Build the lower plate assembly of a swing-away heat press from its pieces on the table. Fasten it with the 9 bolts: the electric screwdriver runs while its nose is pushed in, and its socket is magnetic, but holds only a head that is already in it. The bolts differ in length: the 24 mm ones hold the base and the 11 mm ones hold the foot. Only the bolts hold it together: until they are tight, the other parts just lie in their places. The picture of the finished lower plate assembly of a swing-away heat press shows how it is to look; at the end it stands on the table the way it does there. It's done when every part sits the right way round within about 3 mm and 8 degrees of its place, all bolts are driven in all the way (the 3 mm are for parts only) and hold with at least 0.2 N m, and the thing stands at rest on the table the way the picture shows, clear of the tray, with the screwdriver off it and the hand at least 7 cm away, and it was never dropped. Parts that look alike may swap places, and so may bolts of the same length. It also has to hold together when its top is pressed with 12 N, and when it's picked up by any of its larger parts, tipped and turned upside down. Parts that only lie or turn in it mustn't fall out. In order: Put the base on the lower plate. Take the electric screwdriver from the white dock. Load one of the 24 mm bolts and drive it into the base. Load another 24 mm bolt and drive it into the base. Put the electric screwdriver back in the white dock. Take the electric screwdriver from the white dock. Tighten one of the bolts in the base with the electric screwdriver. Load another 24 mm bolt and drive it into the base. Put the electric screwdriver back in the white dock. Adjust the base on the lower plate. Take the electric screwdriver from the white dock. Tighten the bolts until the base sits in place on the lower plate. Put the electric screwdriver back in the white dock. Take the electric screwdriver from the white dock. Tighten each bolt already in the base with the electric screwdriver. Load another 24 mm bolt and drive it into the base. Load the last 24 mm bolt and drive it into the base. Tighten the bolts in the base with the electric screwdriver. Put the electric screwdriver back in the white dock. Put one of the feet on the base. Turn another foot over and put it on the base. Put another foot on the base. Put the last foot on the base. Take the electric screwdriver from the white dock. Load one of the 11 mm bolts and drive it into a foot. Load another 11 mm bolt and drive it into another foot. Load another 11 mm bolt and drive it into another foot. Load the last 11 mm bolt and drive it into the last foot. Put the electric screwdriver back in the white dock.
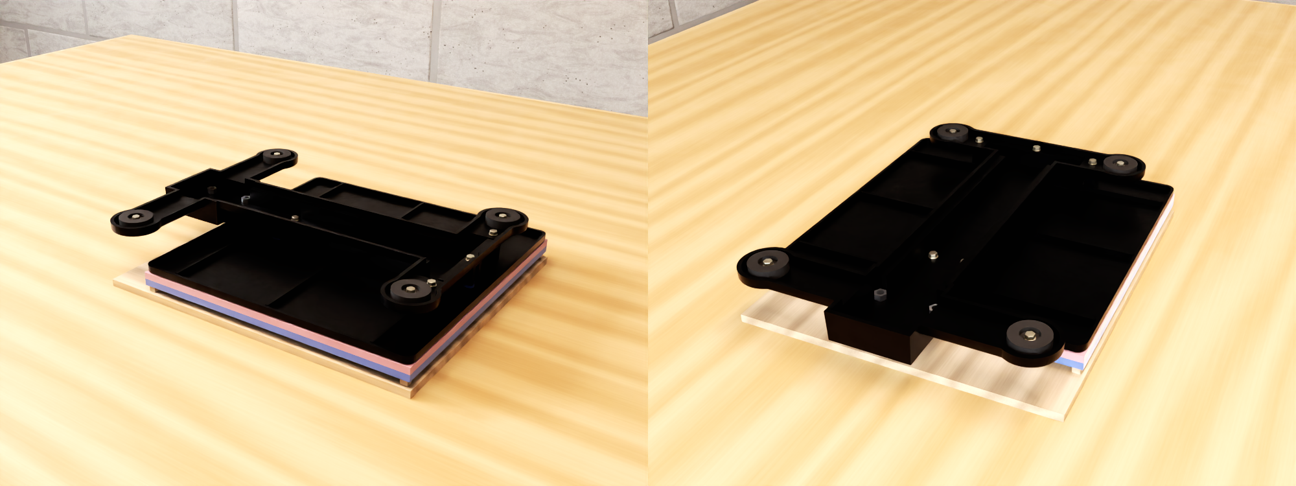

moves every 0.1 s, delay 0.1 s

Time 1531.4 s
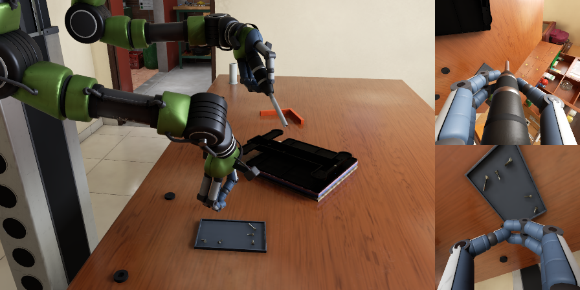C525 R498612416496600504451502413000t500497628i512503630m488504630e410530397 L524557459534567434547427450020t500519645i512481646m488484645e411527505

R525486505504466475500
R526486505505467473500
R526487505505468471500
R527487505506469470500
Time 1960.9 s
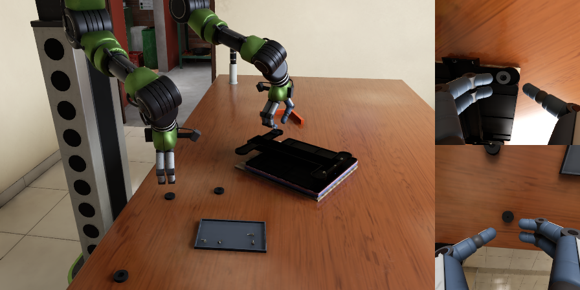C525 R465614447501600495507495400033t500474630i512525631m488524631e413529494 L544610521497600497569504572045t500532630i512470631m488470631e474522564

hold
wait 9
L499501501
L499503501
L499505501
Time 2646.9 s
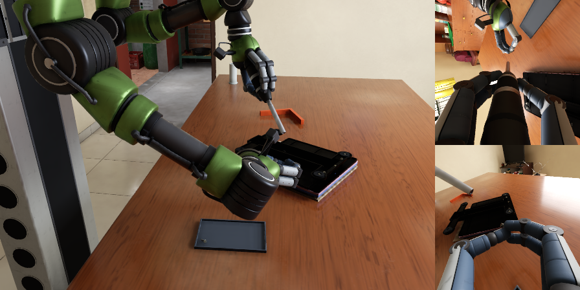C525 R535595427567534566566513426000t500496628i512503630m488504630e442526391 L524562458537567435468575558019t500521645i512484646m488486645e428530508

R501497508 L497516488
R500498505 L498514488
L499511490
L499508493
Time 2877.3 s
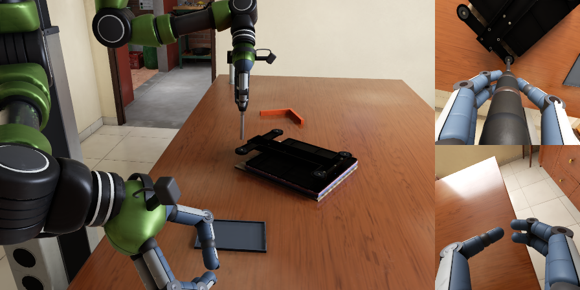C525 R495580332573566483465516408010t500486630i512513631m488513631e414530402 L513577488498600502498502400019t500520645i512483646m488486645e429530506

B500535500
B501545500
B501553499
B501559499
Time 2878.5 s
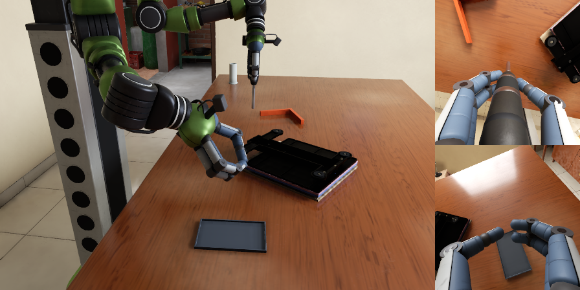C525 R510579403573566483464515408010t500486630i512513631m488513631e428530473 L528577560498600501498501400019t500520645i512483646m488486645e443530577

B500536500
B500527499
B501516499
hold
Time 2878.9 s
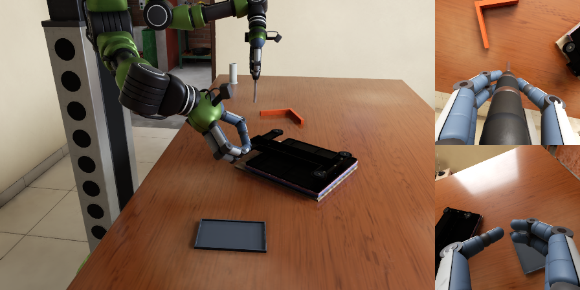C525 R512579415573566482464515408010t500486630i512513631m488513631e431530485 L530577572498600501498501400019t500520645i512483646m488486645e446530589

hold
hold
hold
hold
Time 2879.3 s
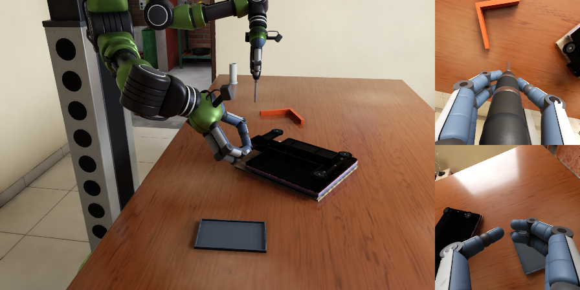C525 R512580414573566483464515408010t500486630i512513631m488513631e431530485 L530577570498600502497502400019t500520645i512483646m488486645e446530589

hold
hold
hold
hold
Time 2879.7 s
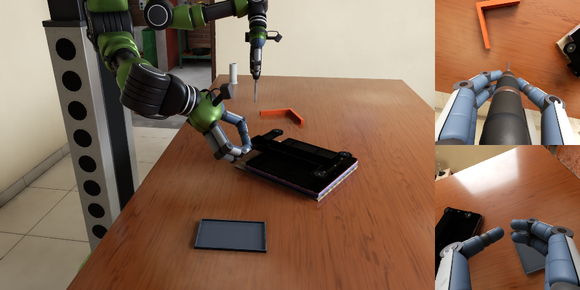C525 R512579415573566483464515408010t500486630i512513631m488513631e431530485 L530577571498600501498501400019t500520645i512483646m488486645e446530589

hold
hold
hold
hold
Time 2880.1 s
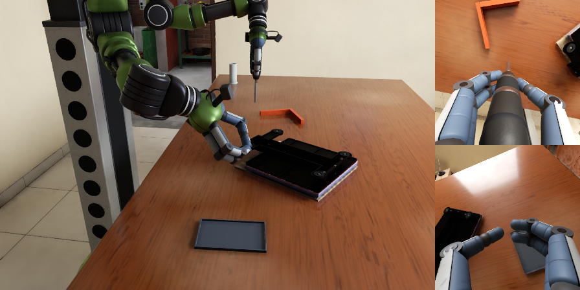C525 R512580414573566483464515408010t500486630i512513631m488513631e431530485 L530577571498600502498502400019t500520645i512483646m488486645e446530589

hold
hold
hold
hold
Lm500521489
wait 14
Rt500497500i500502500m500502500 L499498502
L499498506500498500500
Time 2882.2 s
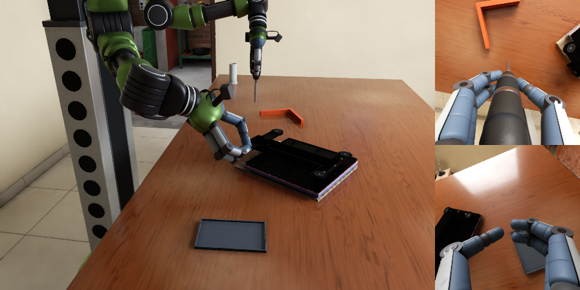C525 R512580414573566483464515408011t500486630i512513631m488513631e431530485 L530577571498600502498502400019t500520645i512483646m488486645e446530589

Rt500495500i500505500m500505500 L498497512500495500500
Rt500493500i500507500m500507500 L497496522500490499500
Rt500495500i500505500m500505500 L496494533500484499500
Rt500490500i500511500m500511500 L494493546501478499500
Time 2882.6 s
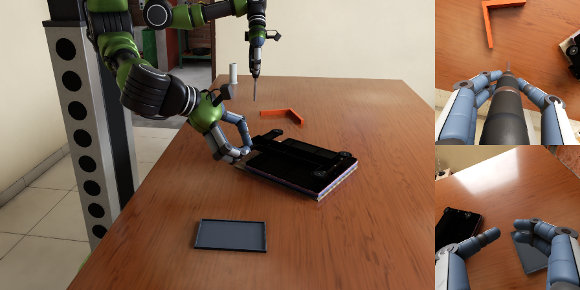C525 R512580414573566483464515408022t500480630i512519631m488519631e431530485 L530577575498600501504501400019t500520645i512483646m488486645e445530588

Rt500496500i500505500m500505500 L493492555501474499500
Rt500489501i500511501m500512501 L492491562501471499500
Rt500496500i500504500m500504500 L493490565502470498500
Rt500489507i500511507m500511507 L492490568502469498500
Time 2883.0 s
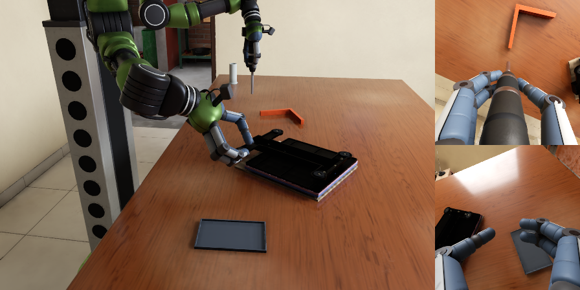C525 R512580414573566483464515408043t500469630i512529631m488529631e431530485 L528574594499600501534501406019t500520645i512483646m488486645e441529584

Rt500497501i500504500m500504500 L492490569502469499500
Rt500490510i500511510m500510510 L492490570502469499500
Rt500493507i500507507 L492489570502470498500
Rt500486510i500510510m500510510 L492489570502471498500
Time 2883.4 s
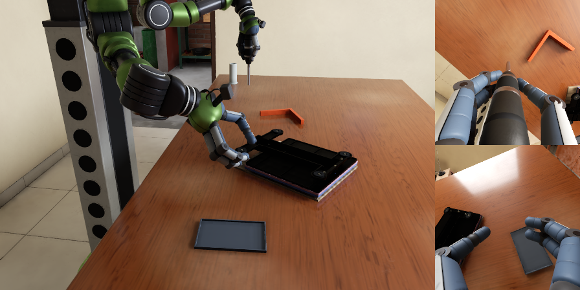C525 R512580414573566483464515408063t500460639i512540640m488540640e431530485 L526572615500600502563502422019t500520645i512483646m488486645e443529582

Rt500496505i500504505m500504505 L492489570503472498500
Rt500491504i500510504m500510504 L492490570503473498500
Rt500498502i500504502m500504502 L491490570503475499500
Rt500490501i500510501m500510501 L491490570502476499500
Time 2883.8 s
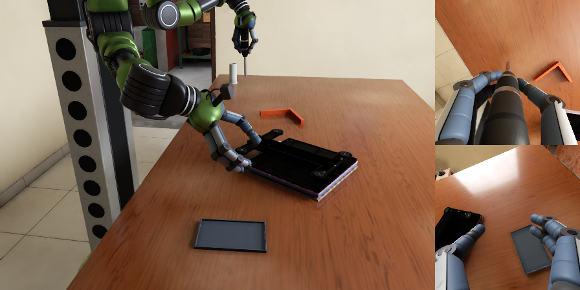C525 R512580414573566483464515408082t500450645i512549646m488549646e431530485 L524569636501600504583501444019t500520645i512483646m488486645e449530584

Rt500486500i500514500m500514500 L491490570502477499500
Ri500513500 L492490570502478499500
L492490570502480499500
L492489570501481499500
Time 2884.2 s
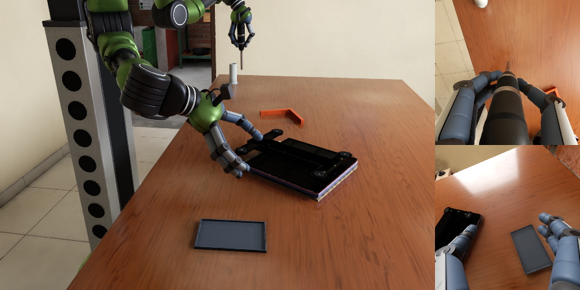C525 R512579414573566483464515408108t500437645i512562647m488562647e431530485 L521566658501600506594501465019t500520645i512483646m488486645e456530592

L492489570501482499500
L492488570500482499500
L492488569499483500500
L492488569498484500500
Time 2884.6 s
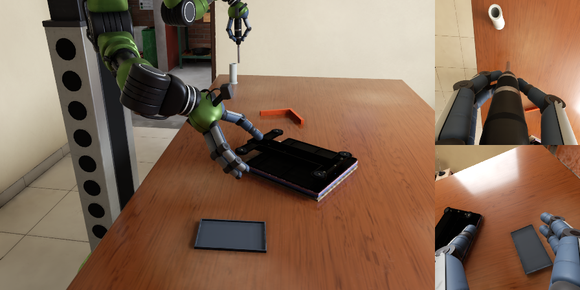C525 R512579414573566483464515408109t500436645i512563646m488563647e431530485 L519564679501600505599500484019t500520645i512483646m488486645e463528605

L492489568498485501500
L492491566497486501500
L493493560497488501500
L494498551497490501500
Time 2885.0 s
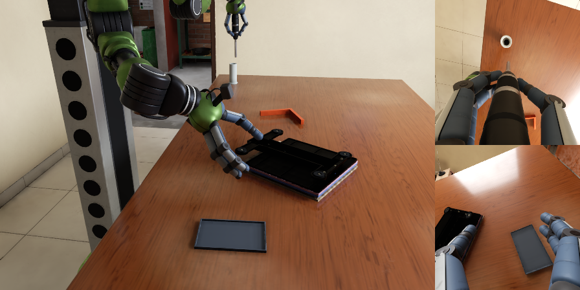C525 R512579415573566483464515408109t500436645i512563646m488563647e431530485 L517561700499600502600501499019t500520645i512483646m488486645e468523622

L495503540497492501500
L496507527
L496508516499497501500
L497507508500498500500
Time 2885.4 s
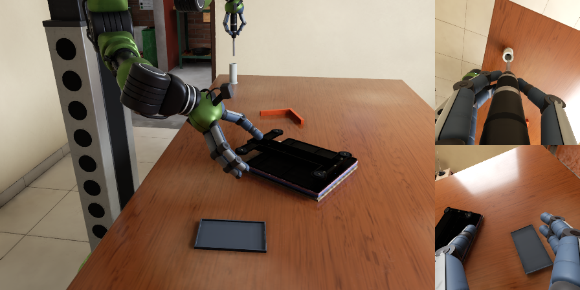C525 R512579415573566483464515408109t500436645i512563646m488563647e431530485 L516564711498600498600502506019t500520645i512483646m488486645e470519631

L498505503
L499503500
hold
hold
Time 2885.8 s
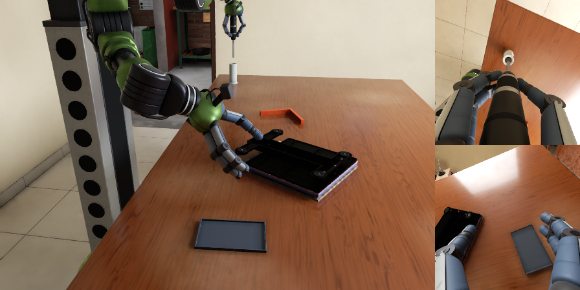C525 R512579415573566483464515408109t500436645i512563646m488563647e431530485 L516566712498600498600502507019t500520645i512483646m488486645e470519631

hold
hold
hold
Lm500521490
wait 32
L498499499
L498502500
L498505500
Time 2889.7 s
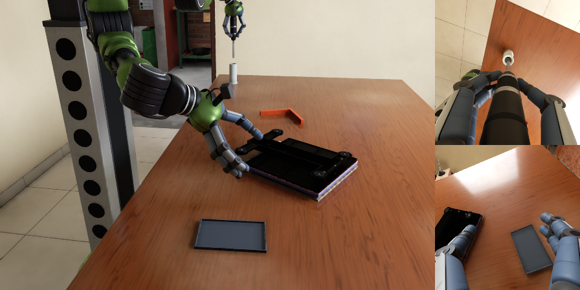C525 R512579415573566483464515408109t500436645i512563646m488563647e431530485 L516566712498600498600502507019t500520645i512483646m488486645e470519631

L498509500
L498513500
L499519499
L499524500
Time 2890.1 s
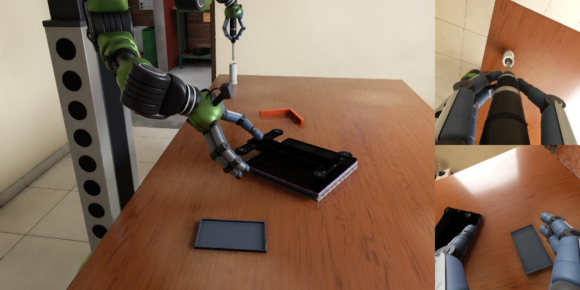C525 R512579415573566483464515408109t500436645i512563646m488563647e431530485 L516570712498600498600502507019t500520645i512483646m488486645e469519631

L499528499
L499530500
L499532499
L499532499
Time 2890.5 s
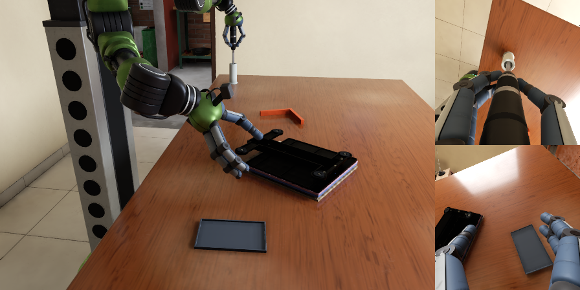C525 R512579415573566483464515408109t500436645i512563646m488563647e431530485 L516580712498600498600502507019t500520645i512483646m488486645e470518631

L499530499
L499527499
L499521499
L499515499
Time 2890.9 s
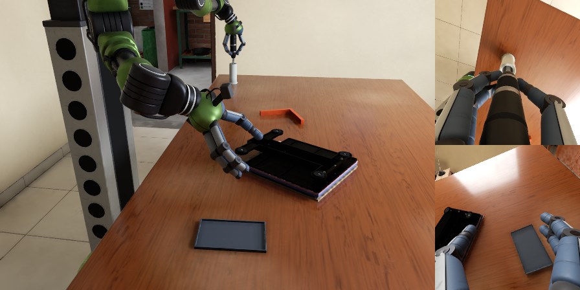C525 R512579415573566483464515408109t500436645i512563646m488563647e431530485 L516589712498600498600502507019t500520645i512483646m488486645e470518632

L499508499
hold
hold
hold
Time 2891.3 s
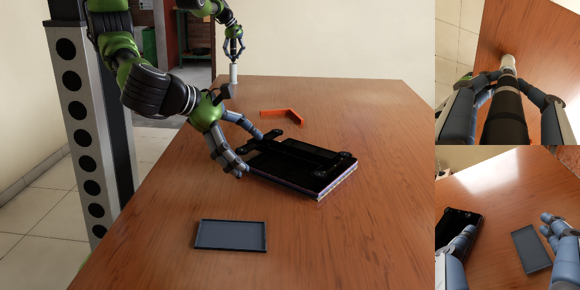C525 R512579415573566483464515408109t500436645i512563646m488563647e431530485 L516592712498600498600502507019t500520645i512483646m488486645e470518633

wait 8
L498498499
L498499499
L498500499
L499502498
L499502499
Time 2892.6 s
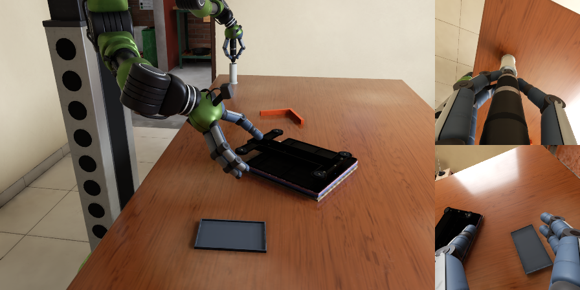C525 R512579415573566483464515408109t500436645i512563646m488563647e431530485 L516593712498600498600502507019t500520645i512483646m488486645e470518633

L499503499
L499503499
L499503499
L499503499
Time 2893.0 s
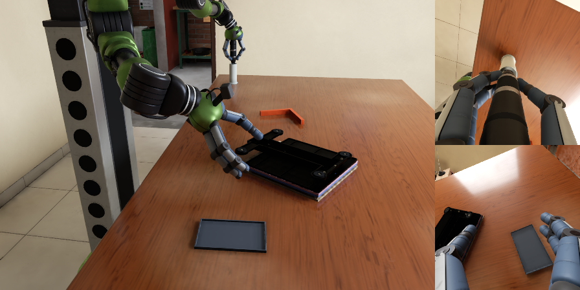C525 R512579415573566483464515408109t500436645i512563646m488563647e431530485 L516594712498600498600502507019t500520645i512483646m488486645e470517633

L499503499
L499503499
L499503499
L499503499
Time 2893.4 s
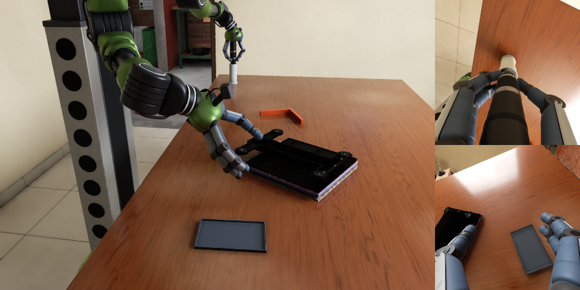C525 R512579415573566483464515408109t500436645i512563646m488563647e431530485 L516596712498600498600502507019t500520645i512483646m488486645e470517634

L499503499
L499504500
L499498500
hold
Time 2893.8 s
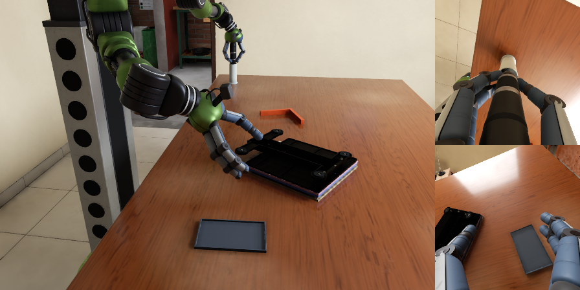C525 R512579414573566483464515408109t500436645i512563646m488563647e431530485 L516597712498600498600502507019t500520645i512483646m488486645e470517634

hold
hold
hold
hold
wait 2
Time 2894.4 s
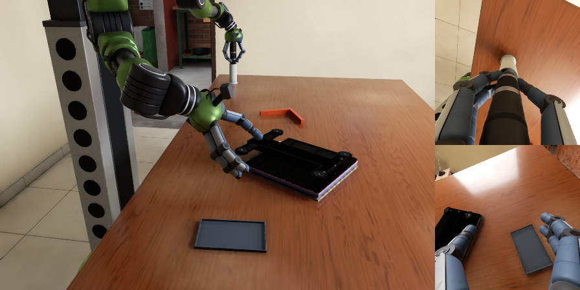C525 R512579415573566483464515408109t500436645i512563646m488563647e431530485 L516596712498600498600502507020t500521645i512483646m488486646e470517634

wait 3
Lt500470485i500526487m500520490
L499499500t500485494i500513495m500510496
Lt500501500i500500501m500500501
Lt500502500i500499500m500499500
Lt500502500i500498500m500498500
Li500499499m500499499
L499499500t500499499i500500499
Lt500507500i500492500m500490500
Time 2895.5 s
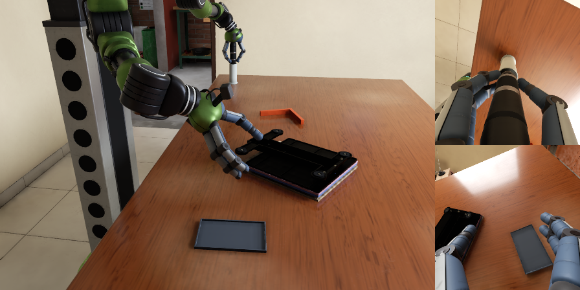C525 R512579415573566483464515408109t500436645i512563646m488563647e431530485 L516596712498600498600502507025t500524645i512480646m488483646e470517634

Lt500509500i500490500m500488500
Lm500487500
L499499499t500501500i500497500m500495500
Lt500506500i500492500m500492500
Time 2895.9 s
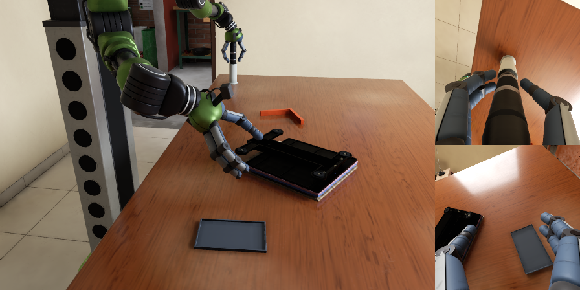C525 R512579415573566483464515408109t500436645i512563646m488563647e431530485 L516596712498600499600502507044t500532645i512471646m488471646e470517634

hold
hold
Lt500501500i500498500m500499500
L499497499t500503500i500496500m500496500
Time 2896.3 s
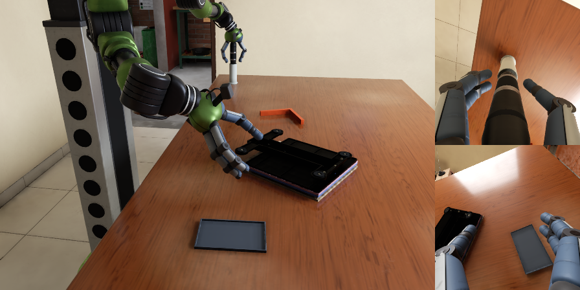C525 R512579415573566483464515408109t500436645i512563646m488563647e431530485 L516596712498600498600502507055t500537645i512465646m488465646e470517634

L499495499t500501500i500499500m500499500
L499489499t500509500i500491500m500490500
L499482499t500503500i500497500m500497500
L499472499t500508500i500492500m500492500
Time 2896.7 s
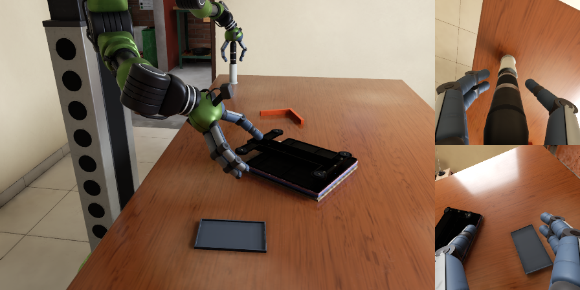C525 R512579415573566483464515408109t500436645i512563646m488563647e431530485 L516594712498600499600502507066t500542645i512459646m488459646e470517633

L499462499i500496500m500497500
L499452499t500508500i500491500m500491500
L499445500t500508500i500494500m500494500
L499442500i500492500m500492500
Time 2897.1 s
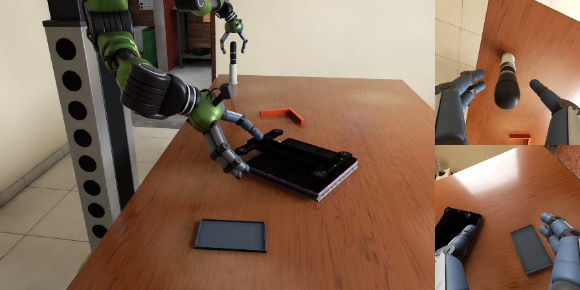C525 R512579415573566483464515408109t500436645i512563646m488563647e431530485 L516581712499600499600502507081t500550645i512452647m488452647e469519631

L499441500t500508500i500493500m500493500
L499448499i500492500m500493500
L499459499t500510500i500489500m500489500
L499473499
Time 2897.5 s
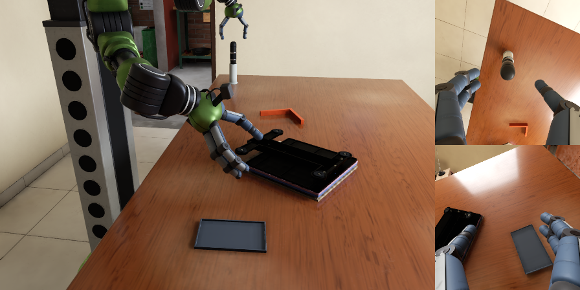C525 R512579415573566483464515408109t500436645i512563646m488563647e431530485 L516565712499600499600502507098t500558645i512443647m488443647e470518631

L499485499t500506500
hold
hold
hold
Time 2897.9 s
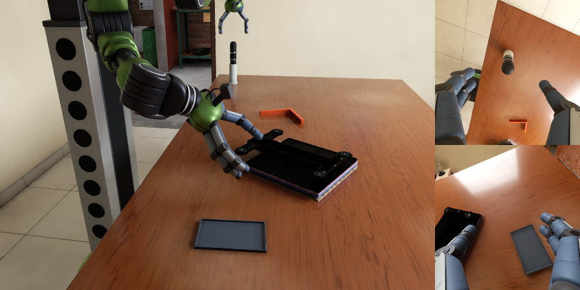C525 R512579415573566483464515408109t500436645i512563646m488563647e431530485 L516561712498600499600502507110t500564645i512437647m488437647e470518632

hold
hold
hold
hold
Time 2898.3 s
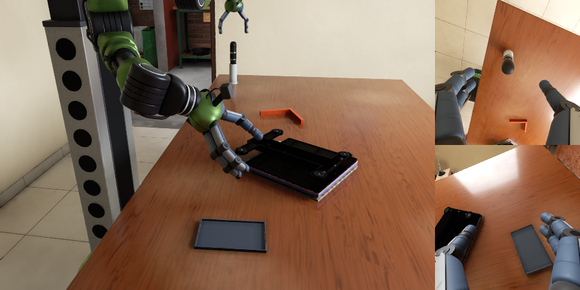C525 R512579415573566483464515408109t500436645i512563646m488563647e431530485 L516561712498600498600502507110t500564645i512437647m488437647e470518632

hold
hold
hold
hold
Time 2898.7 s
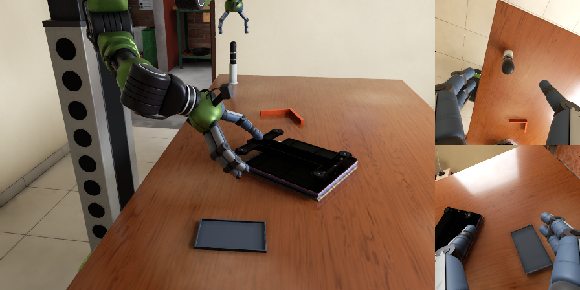C525 R512579415573566483464515408109t500436645i512563646m488563647e431530485 L516561712498600498600502507110t500564645i512437647m488437647e470518632

done
